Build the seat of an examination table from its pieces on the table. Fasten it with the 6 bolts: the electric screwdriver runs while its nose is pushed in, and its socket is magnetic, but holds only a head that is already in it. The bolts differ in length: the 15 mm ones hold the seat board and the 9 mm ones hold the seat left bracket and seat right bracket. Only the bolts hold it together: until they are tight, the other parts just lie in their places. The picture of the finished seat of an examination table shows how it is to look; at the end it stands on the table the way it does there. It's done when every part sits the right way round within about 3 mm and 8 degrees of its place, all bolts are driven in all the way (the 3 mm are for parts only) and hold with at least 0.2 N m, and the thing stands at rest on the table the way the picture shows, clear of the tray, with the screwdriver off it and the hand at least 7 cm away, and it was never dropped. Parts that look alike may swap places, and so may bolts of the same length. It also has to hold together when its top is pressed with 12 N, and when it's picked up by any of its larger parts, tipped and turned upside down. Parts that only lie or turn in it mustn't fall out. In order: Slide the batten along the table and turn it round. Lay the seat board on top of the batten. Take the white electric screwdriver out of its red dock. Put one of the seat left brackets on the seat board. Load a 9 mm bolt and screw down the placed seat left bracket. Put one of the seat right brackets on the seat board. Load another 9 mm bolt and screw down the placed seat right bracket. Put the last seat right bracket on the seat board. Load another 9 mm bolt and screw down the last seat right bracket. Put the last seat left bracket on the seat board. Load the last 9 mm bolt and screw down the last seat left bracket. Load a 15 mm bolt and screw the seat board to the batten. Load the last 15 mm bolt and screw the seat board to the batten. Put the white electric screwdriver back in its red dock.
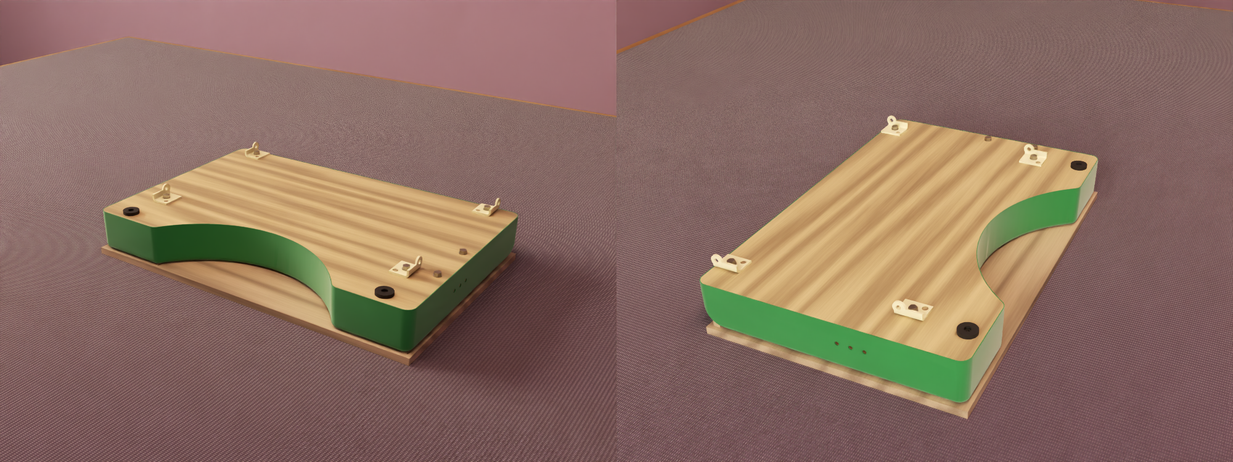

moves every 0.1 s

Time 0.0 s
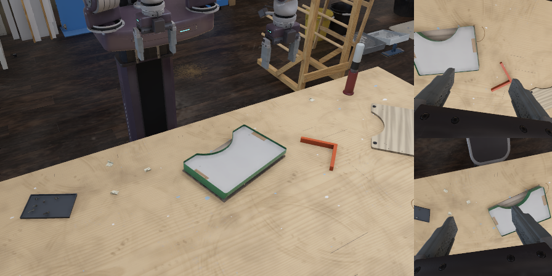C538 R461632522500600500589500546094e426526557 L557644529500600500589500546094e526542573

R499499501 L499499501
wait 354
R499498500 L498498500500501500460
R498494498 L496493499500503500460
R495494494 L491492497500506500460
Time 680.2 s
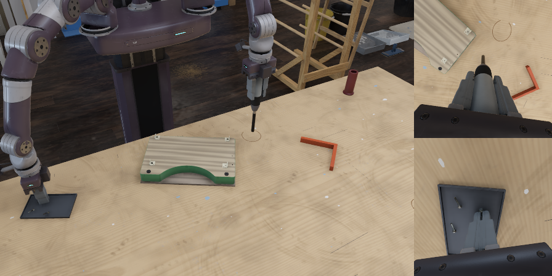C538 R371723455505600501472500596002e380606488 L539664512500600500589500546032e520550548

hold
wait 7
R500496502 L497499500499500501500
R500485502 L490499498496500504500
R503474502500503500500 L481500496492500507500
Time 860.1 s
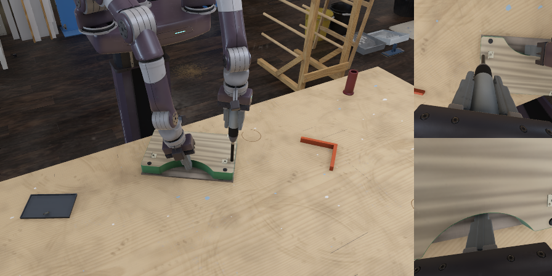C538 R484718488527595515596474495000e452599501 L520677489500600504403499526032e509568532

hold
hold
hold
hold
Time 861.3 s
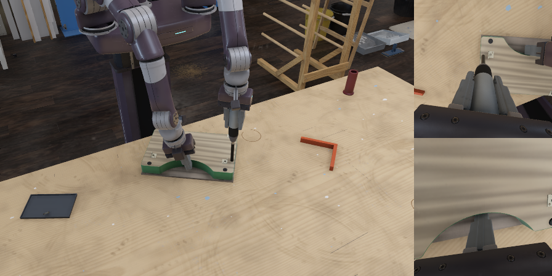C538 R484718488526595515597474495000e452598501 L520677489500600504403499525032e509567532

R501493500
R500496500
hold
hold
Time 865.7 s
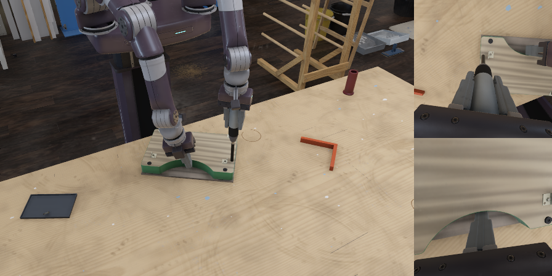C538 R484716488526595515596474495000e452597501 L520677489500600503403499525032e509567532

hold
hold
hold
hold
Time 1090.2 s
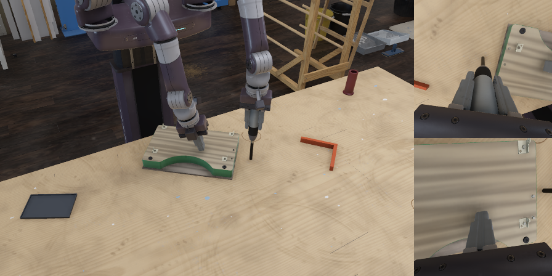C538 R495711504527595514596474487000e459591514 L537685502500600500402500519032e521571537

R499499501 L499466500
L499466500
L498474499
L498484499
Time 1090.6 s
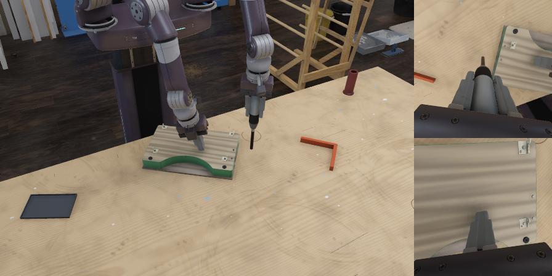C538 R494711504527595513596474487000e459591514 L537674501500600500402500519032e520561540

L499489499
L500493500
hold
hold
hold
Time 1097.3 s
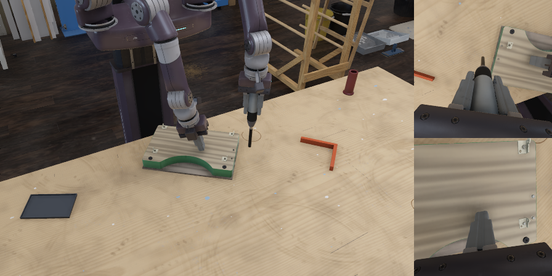C538 R495711504527595514596474487000e459591514 L534672501500600500402500517032e518559541

L472498507501497500500
L471498506501497500500
L478498504
L486499503500499500500
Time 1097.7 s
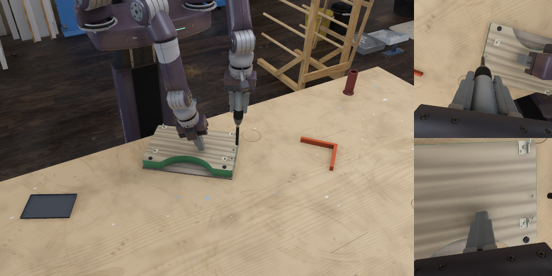C538 R494711504527595514596474487000e459591514 L524672504500600500401500514032e512556541

L491499504
L494498503
hold
hold
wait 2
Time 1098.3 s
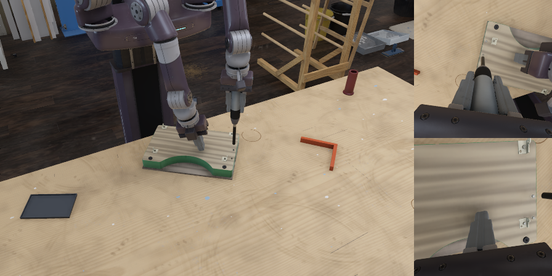C538 R494711504527595514596474487000e459591514 L522672504500600501401500513032e511556541

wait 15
L499499501
L500505500
L500511499
L500510499
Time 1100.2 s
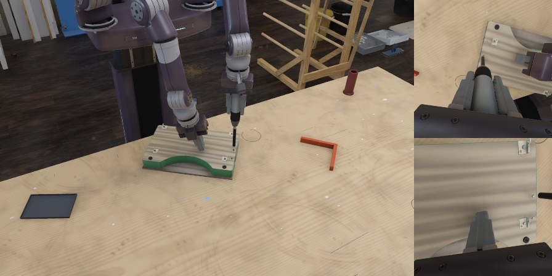C538 R494711504527595513596474487000e459591514 L522675504500600501401500513032e511558540

L499505500
hold
hold
L499498501
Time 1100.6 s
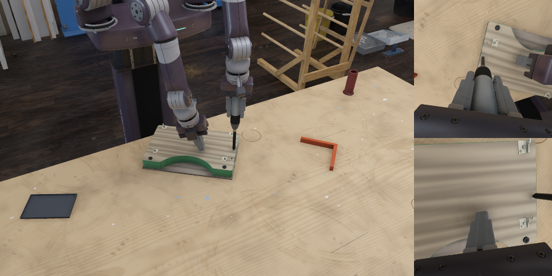C538 R494711504527595513596474487000e459591514 L522676504500600501401500513032e511560539

hold
hold
hold
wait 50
L499499500
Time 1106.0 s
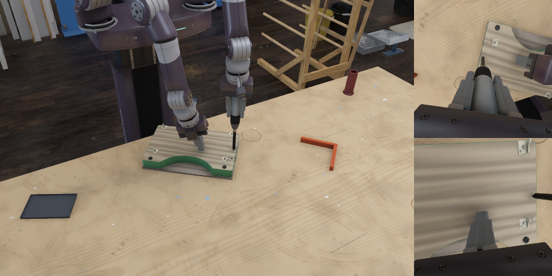C538 R494711504527595513596474487000e459591514 L522677504500600501401500513032e511560539

hold
hold
hold
L499499501
hold
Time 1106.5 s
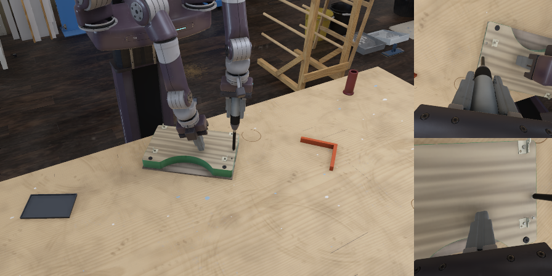C538 R494711504527595513596474487000e459591514 L522677504500600501401500513032e511560539

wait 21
L499498500
hold
L499499500
hold
L499498501500506500500
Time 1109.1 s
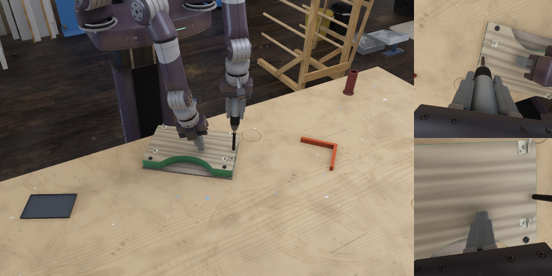C538 R494711504527595513596474487000e459591514 L522677503500600501401500513032e511561539

L499498501500514500500
L498498500500521500500
L498498500500525500500
L499498501500527500500
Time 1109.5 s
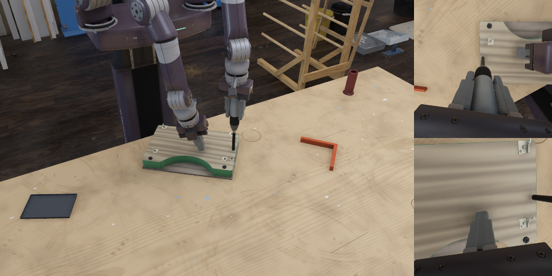C538 R494711504527595513596474487000e459591514 L521677503500600501409500541032e511560538

L500498501500527501500
L500498501500527501500
L499499501499527500500
L499499501499527500500
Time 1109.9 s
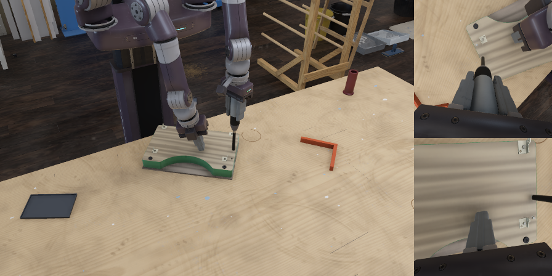C538 R494711504527595514596474487000e459591514 L522677503500600500433500574032e511560539

L499498501500527500500
L499498502500526500500
L499498502500524500500
L499498501500520500500
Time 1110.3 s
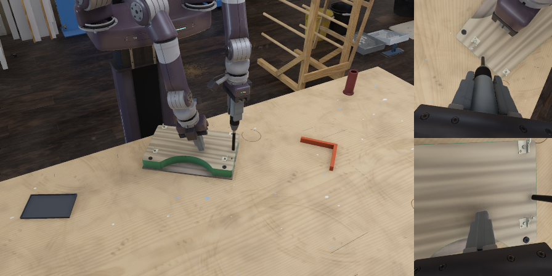C538 R494711504527595514596474487000e459591514 L521677504500600500467500594032e511560539

L499498501500516500500
L499498501500509500500
L499498501500503500500
hold
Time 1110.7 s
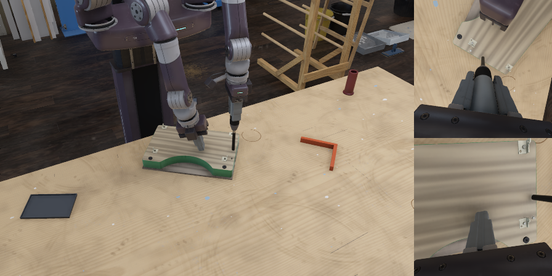C538 R494711504527595513596474487000e459591514 L521677504499600500482500598032e511560539

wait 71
L500497502
hold
hold
L499499501
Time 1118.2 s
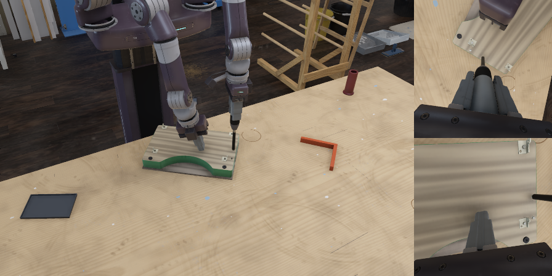C538 R494711504527595513596474487000e459591514 L522677504499600500481500598032e511560539

hold
L499499501
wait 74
L500498501
L500499501
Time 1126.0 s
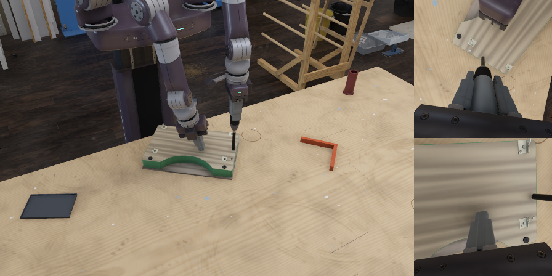C538 R494711504527595514596474487000e459591514 L522677504499600500481500598032e511560539

L500500501
L500500500
L499502500
L499503501
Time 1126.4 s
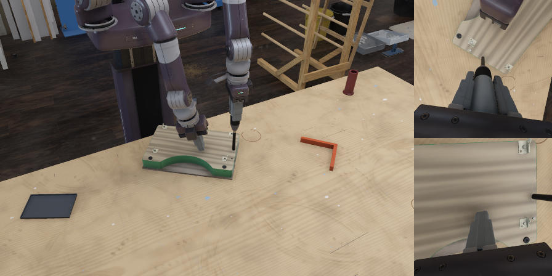C538 R494711504527595513596474487000e459591514 L522678504499600501481499598032e511561539

hold
L500500501
L500499500
L499498500
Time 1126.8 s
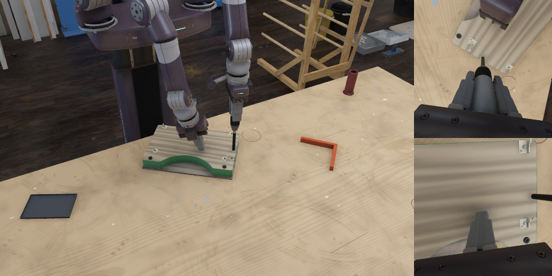C538 R494711504527595513596474487000e459591514 L522678504499600501481499598032e512561539

hold
hold
hold
hold
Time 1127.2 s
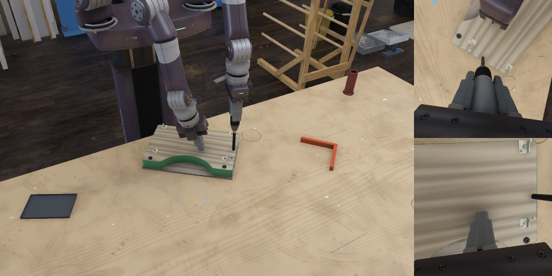C538 R494711504527595513596474487000e459591514 L522678504500600501482499598032e511561539

hold
hold
hold
hold
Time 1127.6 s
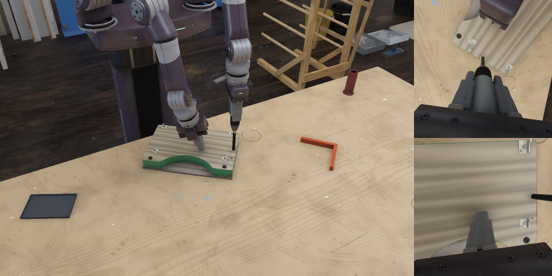C538 R494711504527595513596474487000e459591514 L522678504499600501481499598032e511561539

hold
hold
hold
hold
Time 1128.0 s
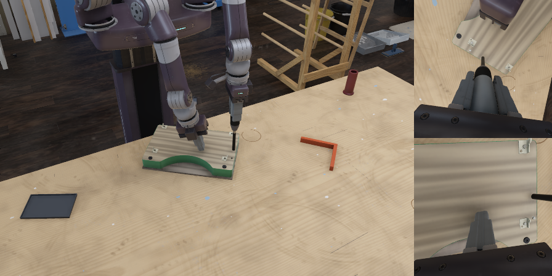C538 R494711504527595513596474487000e459591514 L522678504499600501481499598032e511561539

hold
hold
hold
hold
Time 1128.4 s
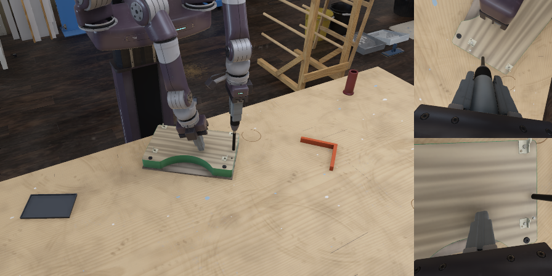C538 R494711504527595513596474487000e459591514 L522678504499600501481499598032e511561539

hold
hold
hold
hold
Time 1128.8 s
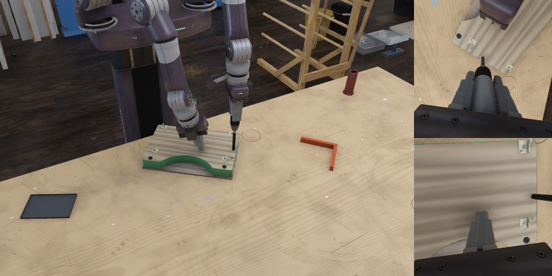C538 R494711504527595513596474487000e459591514 L522678504499600501481499598032e511561539

hold
hold
hold
hold
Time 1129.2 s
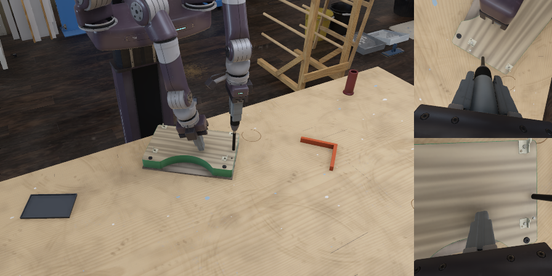C538 R494711504527595513596474487000e459591514 L522678504499600501481499598032e511561539

hold
hold
hold
hold
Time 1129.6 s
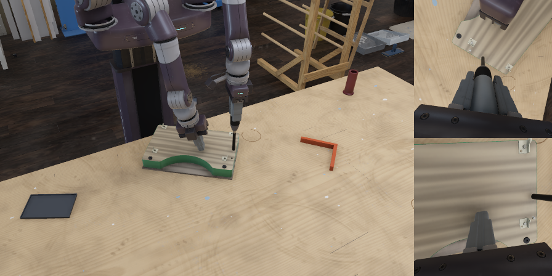C538 R494711504527595513596474487000e459591514 L522678504499600501481499598032e511561539

hold
hold
hold
hold
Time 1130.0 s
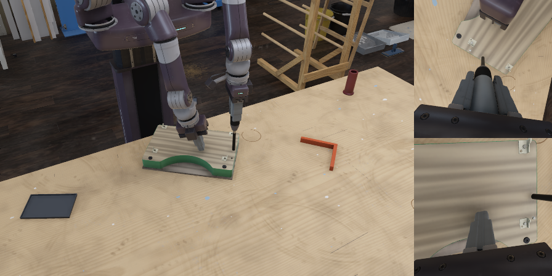C538 R494711504527595513596474487000e459591514 L522678504499600501481499598032e511561539

hold
hold
hold
hold
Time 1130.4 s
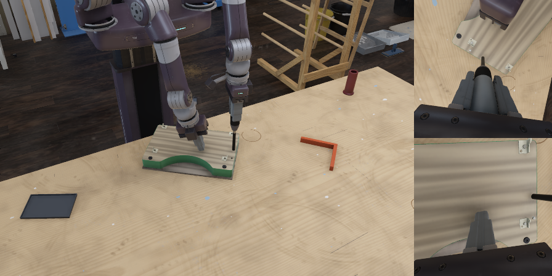C538 R494711504527595513596474487000e459591514 L522678504499600501481499598032e511561539

hold
hold
hold
hold
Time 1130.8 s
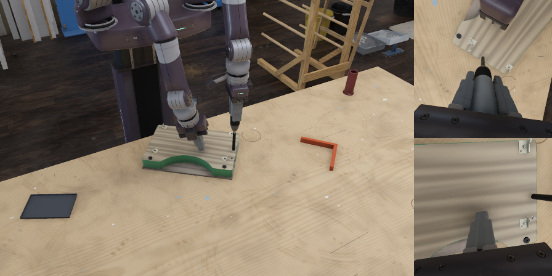C538 R494711504527595513596474487000e459591514 L522678504499600501481499598032e511561539

hold
hold
hold
hold
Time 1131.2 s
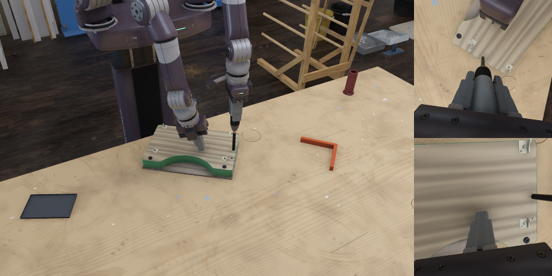C538 R494711504527595513596474487000e459591514 L522678504499600501482499598032e511561539

hold
hold
hold
hold
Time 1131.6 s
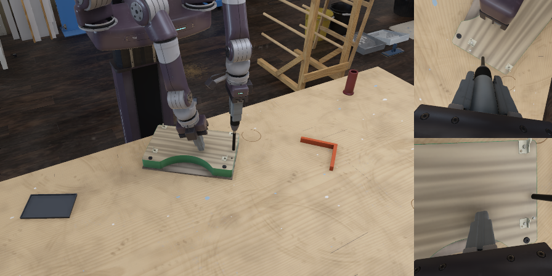C538 R494711504527595513596474487000e459591514 L522678504499600501481499598032e511561539

hold
hold
hold
hold
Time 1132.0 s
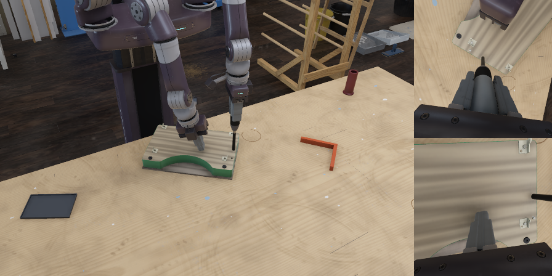C538 R494711504527595513596474487000e459591514 L522678504499600501481499598032e511561539

hold
hold
hold
hold
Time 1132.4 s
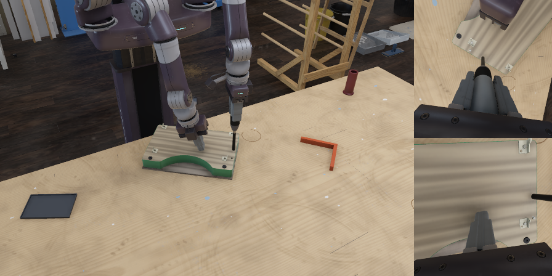C538 R494711504527595513596474487000e459591514 L522678504499600501481499598032e511561539

hold
hold
hold
hold
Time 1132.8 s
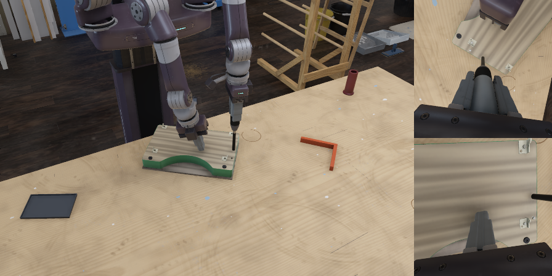C538 R494711504527595513596474487000e459591514 L522678504499600501481499598032e511561539

hold
hold
hold
hold
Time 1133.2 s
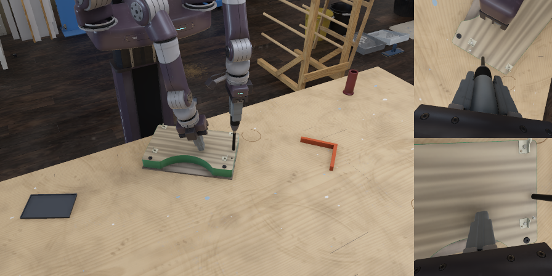C538 R494711504527595513596474487000e459591514 L522678504499600501481499598032e511561539

hold
hold
hold
hold
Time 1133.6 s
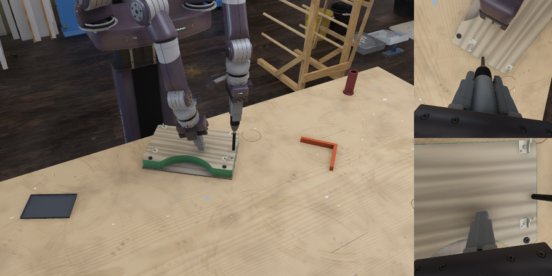C538 R494711504527595513596474487000e459591514 L522678504499600501481499598032e511561539

hold
hold
hold
hold
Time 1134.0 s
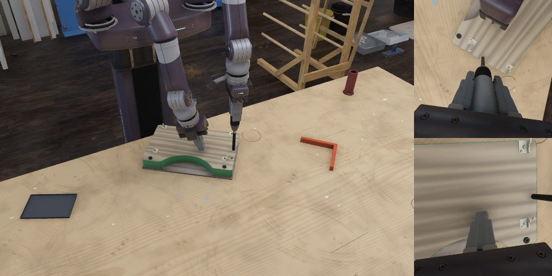C538 R494711504527595513596474487000e459591514 L522678504499600501481499598032e511561539

hold
hold
hold
hold
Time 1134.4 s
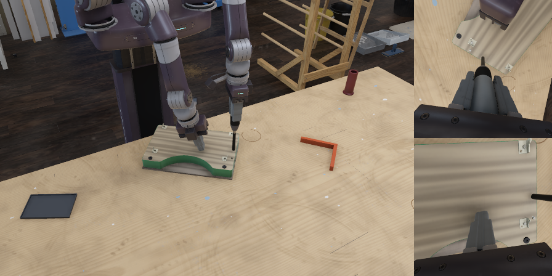C538 R494711504527595513596474487000e459591514 L522678504499600501481499598032e511561539

hold
hold
hold
hold
